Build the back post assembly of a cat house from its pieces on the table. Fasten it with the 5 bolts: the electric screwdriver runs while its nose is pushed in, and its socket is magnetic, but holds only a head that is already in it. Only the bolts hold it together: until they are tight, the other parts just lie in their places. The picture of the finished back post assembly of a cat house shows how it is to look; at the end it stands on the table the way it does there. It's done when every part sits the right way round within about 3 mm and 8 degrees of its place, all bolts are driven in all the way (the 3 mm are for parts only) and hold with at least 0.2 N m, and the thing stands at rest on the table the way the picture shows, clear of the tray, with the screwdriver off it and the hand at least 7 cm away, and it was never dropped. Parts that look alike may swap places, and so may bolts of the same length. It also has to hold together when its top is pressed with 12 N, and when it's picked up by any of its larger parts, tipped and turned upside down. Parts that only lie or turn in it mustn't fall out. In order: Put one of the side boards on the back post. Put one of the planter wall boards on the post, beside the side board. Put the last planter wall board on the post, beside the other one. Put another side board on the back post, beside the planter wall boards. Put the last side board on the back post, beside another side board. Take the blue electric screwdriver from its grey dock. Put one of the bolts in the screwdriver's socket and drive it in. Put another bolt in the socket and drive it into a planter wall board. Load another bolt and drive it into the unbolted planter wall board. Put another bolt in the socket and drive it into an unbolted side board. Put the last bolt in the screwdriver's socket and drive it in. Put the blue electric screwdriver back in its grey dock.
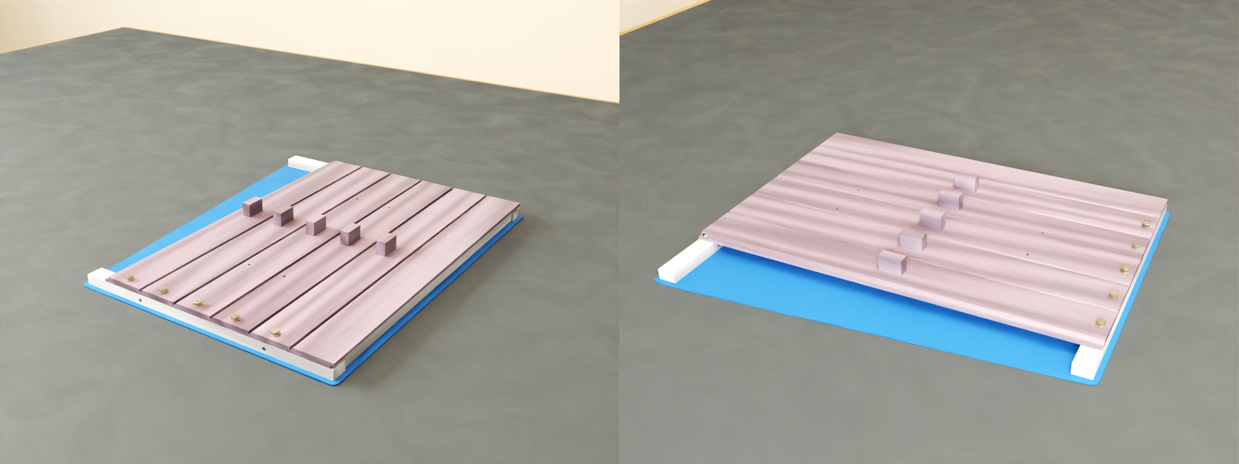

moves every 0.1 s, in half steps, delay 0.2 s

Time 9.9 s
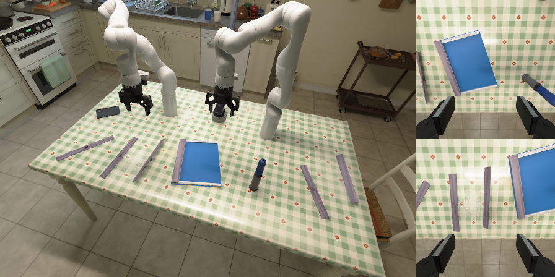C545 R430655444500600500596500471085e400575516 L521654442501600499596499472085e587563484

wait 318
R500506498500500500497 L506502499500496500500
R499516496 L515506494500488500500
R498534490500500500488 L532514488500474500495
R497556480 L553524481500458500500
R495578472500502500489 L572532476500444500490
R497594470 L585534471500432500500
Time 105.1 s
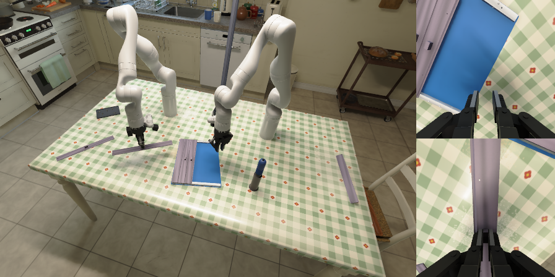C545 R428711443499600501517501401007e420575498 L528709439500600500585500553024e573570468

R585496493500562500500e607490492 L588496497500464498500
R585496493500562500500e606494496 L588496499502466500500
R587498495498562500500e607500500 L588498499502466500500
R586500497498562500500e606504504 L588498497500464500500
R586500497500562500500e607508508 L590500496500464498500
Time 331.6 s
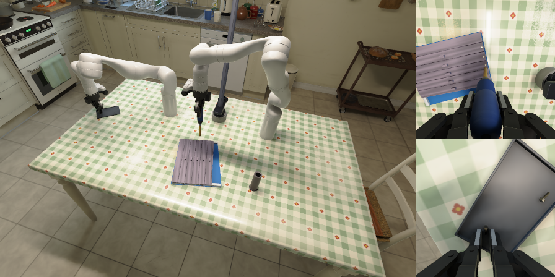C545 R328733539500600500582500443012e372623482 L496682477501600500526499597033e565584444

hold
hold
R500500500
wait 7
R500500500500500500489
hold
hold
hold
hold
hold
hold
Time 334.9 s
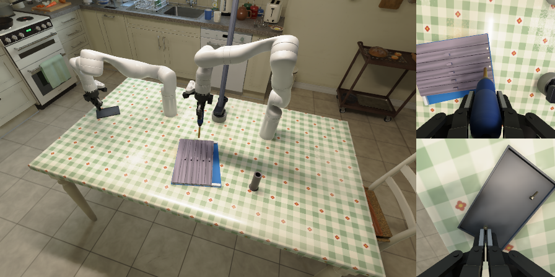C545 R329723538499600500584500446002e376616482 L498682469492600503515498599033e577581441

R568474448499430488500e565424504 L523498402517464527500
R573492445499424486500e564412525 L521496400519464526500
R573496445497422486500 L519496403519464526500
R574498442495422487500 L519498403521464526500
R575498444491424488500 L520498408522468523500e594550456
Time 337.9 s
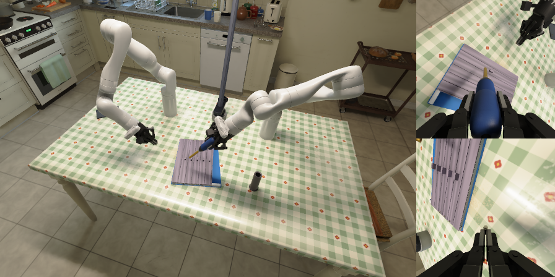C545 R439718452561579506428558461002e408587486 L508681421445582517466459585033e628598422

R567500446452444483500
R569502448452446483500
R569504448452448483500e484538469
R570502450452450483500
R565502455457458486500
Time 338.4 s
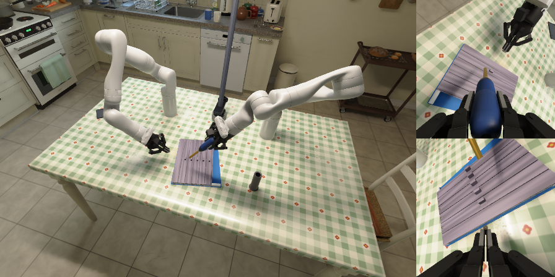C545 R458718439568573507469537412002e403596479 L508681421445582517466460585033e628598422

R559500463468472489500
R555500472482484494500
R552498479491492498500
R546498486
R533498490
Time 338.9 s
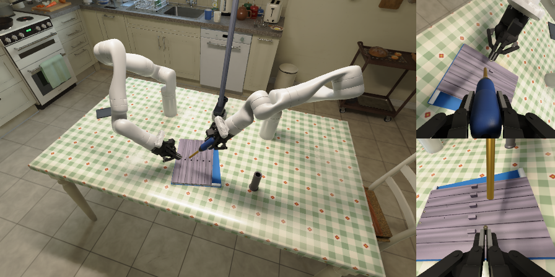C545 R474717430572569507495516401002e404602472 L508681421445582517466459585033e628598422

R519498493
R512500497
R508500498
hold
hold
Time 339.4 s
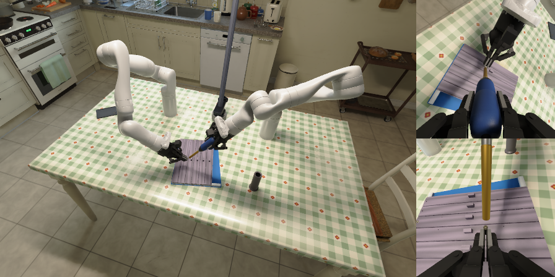C545 R480717428572569507495516401002e406602471 L508681421445581517466459585033e628598422

R500500500
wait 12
R502498500498504500500
R504494499494508501500
R506492499494508501500
R504490499
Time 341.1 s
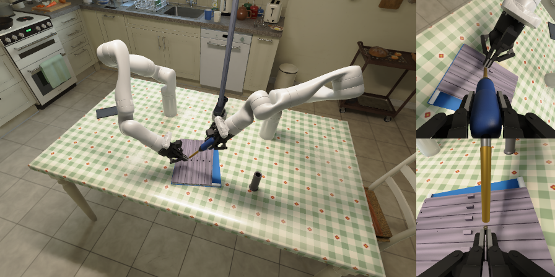C545 R480717428572569504492514401002e406601472 L508681421445581517466459585033e628598422

R504492499
R502494500
R502496500
R502496500
R502496500502498500500
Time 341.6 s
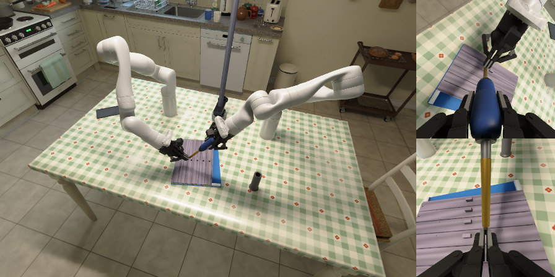C545 R481715428572569502490513401002e407599474 L508681421445581517466459585033e628598422

R503498497504494499500
R503498497506492499500
R502498500506490499500
R500498500506490499500
R500500500505490497500
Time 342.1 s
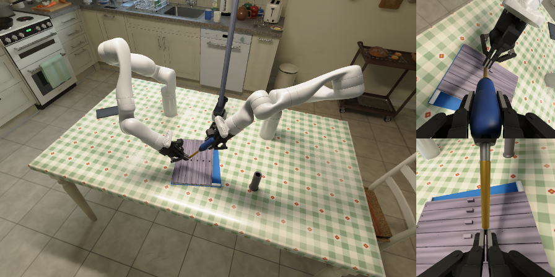C545 R481714428572569508495516401002e408601471 L508681421445581517466460585033e628598422

R502502500506494499500
hold
R500500502
hold
hold
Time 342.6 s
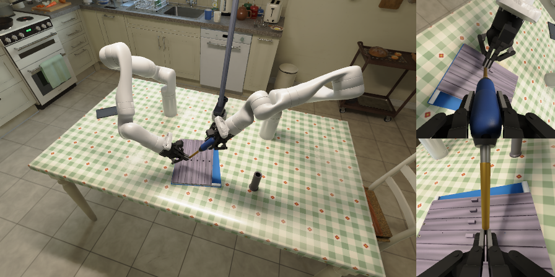C545 R482715427572568514500520402002e409603468 L508681421445582517466459585033e628598422

L500498498500498500500
hold
R500500500
hold
hold
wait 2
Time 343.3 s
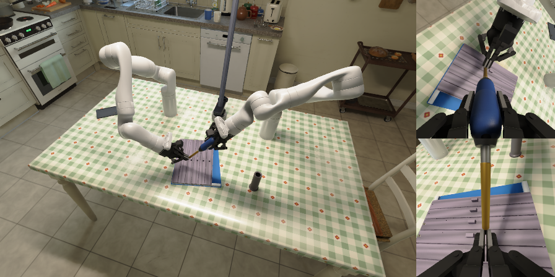C545 R482714427572568513500520402002e409603469 L508681421445581517466459585033e628598422

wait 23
R500500500500498498514
R500500500500498498505
R500502500500500500500
R500500498
hold
hold
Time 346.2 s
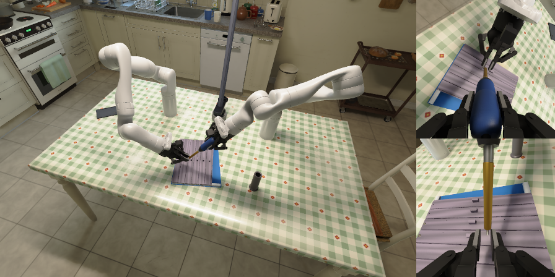C545 R482715428572567514500520402011e409603468 L508681421445582517466459585033e628598422

R496496499
R489488499
R473478499500502502500
R451468502505504503500e496474524
R434466516512512507500 L501498506498502499500
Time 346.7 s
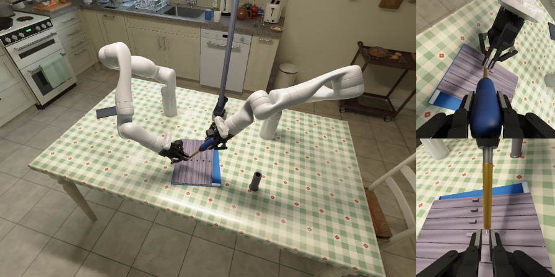C545 R480713427572568514500520402011e408602470 L508681421445582517466459585033e628598422

R423478540522524513500 L500498518495506497500
R423494562529532517500 L497498538490512492500
R421502571532536521500 L497498561482520486500
R423502571532538521500 L494496582476530479500e433446539
R421500571532540521500 L493494597475536475500
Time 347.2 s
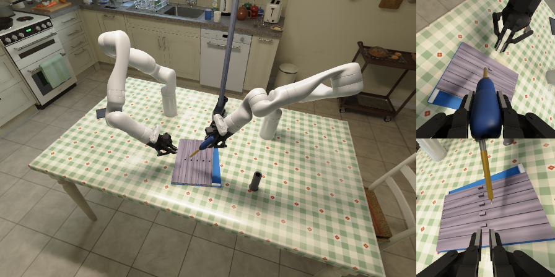C545 R462708436567573512479535409011e408590482 L508681426449584516470465589033e623592426

R418500570530540521500 L491492605475538473500
R418500570528540522500 L494494607477538473500
R419504572528542522500 L494494607479540472500e396472538
R419504574528542522500 L493494603483540471500
R422502575526542520500 L492492599485540473500
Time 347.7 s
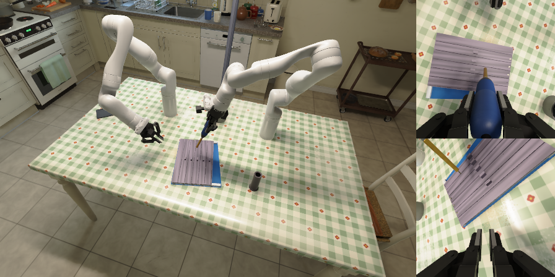C545 R440709455557582510441549435011e411580494 L506680452475596508496490599033e599580438

R422502575524544521500 L495494588487536474500
R421504573524546521500e518478531 L497500569491528480500
R419506572524546521500 L498516548497518486500
R416504570521546519500 L500526527499510494500
R417502572519546520500 L500526510500504498500
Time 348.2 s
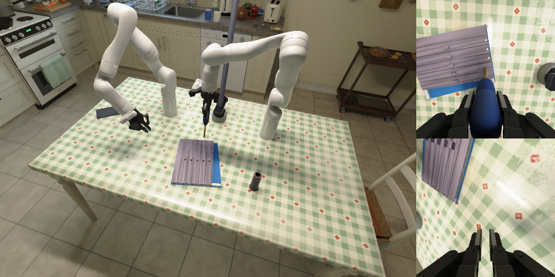C545 R419710474545589508414546477011e415574504 L504680475498600501526500597033e575580444

R416502570517546520500 L500518502
R419504572517548520500 L501512498
R418504570515548519500 L500508500
R418504570515550519500 L500508500
R420504567513550519500 L500506500
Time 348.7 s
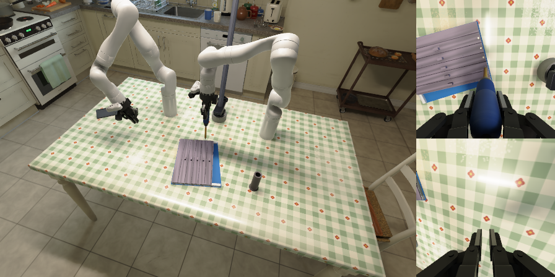C545 R397711494533594505408531523011e414572510 L505685477500600500528500596033e572581444

R422506567511550518500
R420506569511550518500
R419504572509550518500e482506502
R417502572507550519500
R417500572506552517500
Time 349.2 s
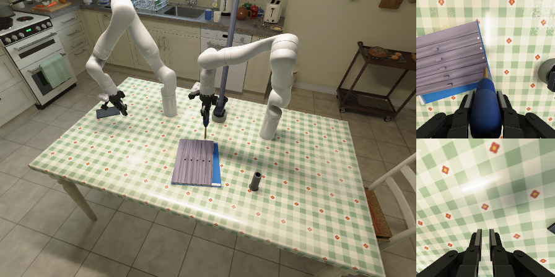C545 R376712512520598503425513565011e410572513 L505687477500600501528499596033e572582443

R418498570504552516500
R420500569502552516500
R426508568502548516500
R438522559501540512500
R455534544500530510500
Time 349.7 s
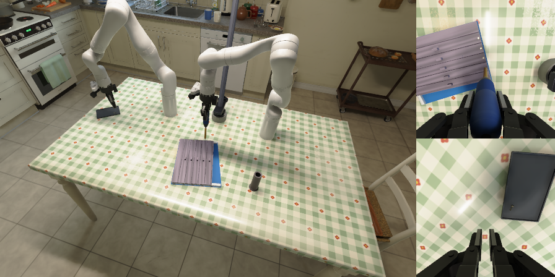C545 R354712531506600500463502593011e401575516 L505687477500600501528499596033e572582443

R477544522500516506500
R493544506
R500532500
R500518500
hold
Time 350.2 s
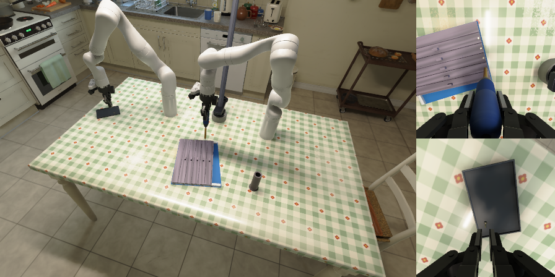C545 R347721540501600500480501598011e391580517 L505686477500600500528499596033e572582443

hold
R501500498
hold
hold
hold
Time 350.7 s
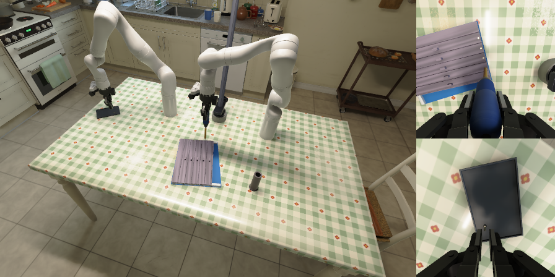C545 R347723540500600500480500598011e390581517 L505687477500600501528499596033e572582443

hold
hold
hold
hold
hold
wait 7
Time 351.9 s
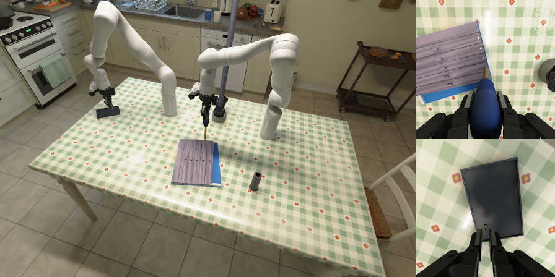C545 R347723539500600500480500598011e390581517 L505687477500600501528499596033e572582443

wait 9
L500502500
L500506502
L500508502
L500508502
L500506502
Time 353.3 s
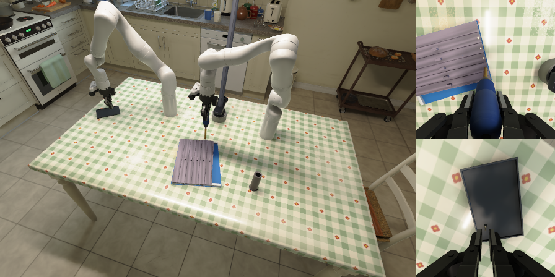C545 R347723539500600500480500598011e390581517 L505688477500600501528499596033e571582443

L502506501
L500504500
hold
L500502500e498506492
L500502500
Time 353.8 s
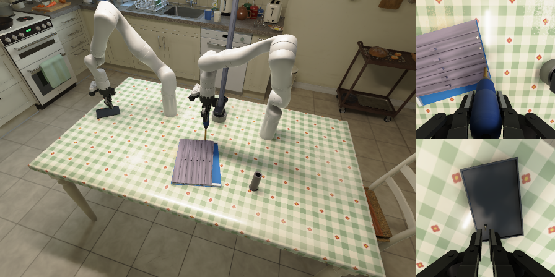C545 R347723539500600500480500598011e390581517 L505690477500600500528499596033e571582443

L502504500
hold
L500500500
hold
hold
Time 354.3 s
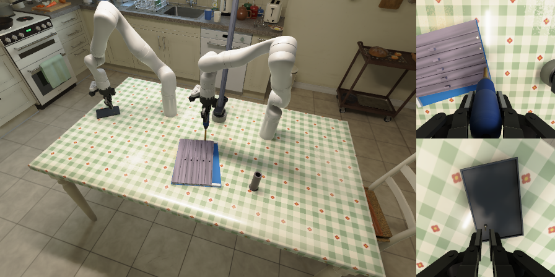C545 R347723539500600500480500598011e390581517 L505690477500600500528500596033e570583442

L500498500
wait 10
L500502500
L500506500
L500508500
L500506500
L502508500
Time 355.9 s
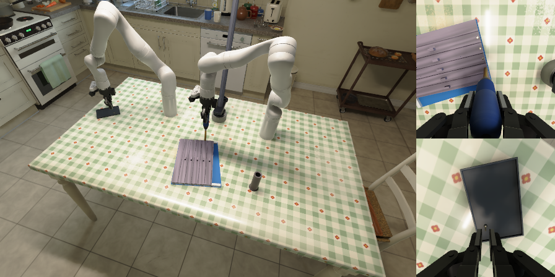C545 R347723539500600500480500598011e390581517 L505691477500600501528499596033e570583442

L502510500
L500512500
L500512500
hold
hold
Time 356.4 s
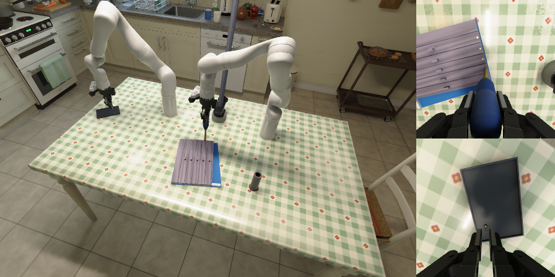C545 R347723539500600500480500598011e390581517 L504692477500600500528500596033e569584442

L502510500
hold
hold
hold
L500510500
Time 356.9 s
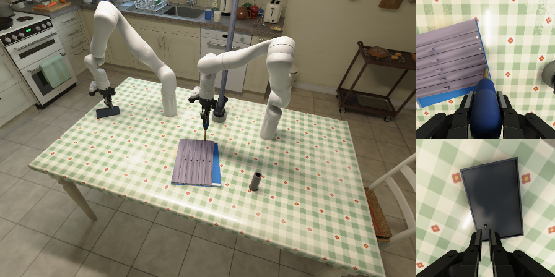C545 R347723539500600500480500598011e390581517 L504693477500600500528500596033e569584442

hold
hold
hold
L502510500
hold
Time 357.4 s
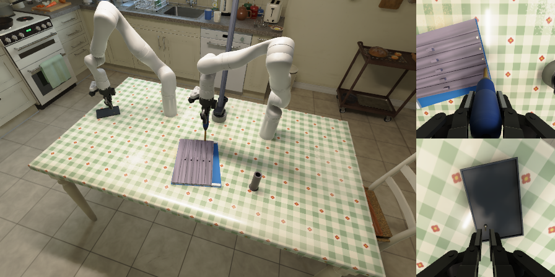C545 R347723539500600500480500598011e390581517 L504693477501600500528500596033e568584442

hold
L502510500
hold
L502510500
hold
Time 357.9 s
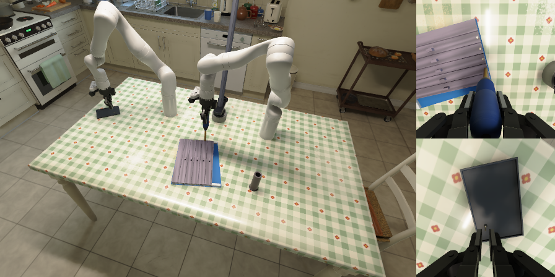C545 R347723539500600500480500598011e390581517 L504693477500600500528500596033e568584442

L502510500
hold
L502510500
hold
L502510500
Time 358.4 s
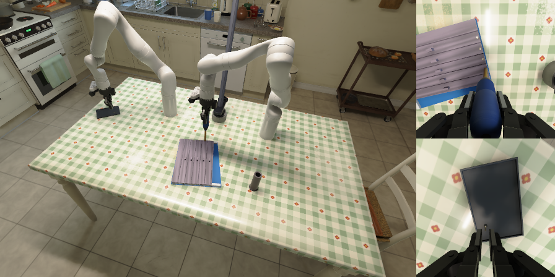C545 R347723539500600500480500598011e390581517 L504693477500600500528500596033e569584442

hold
L502512500
hold
hold
hold
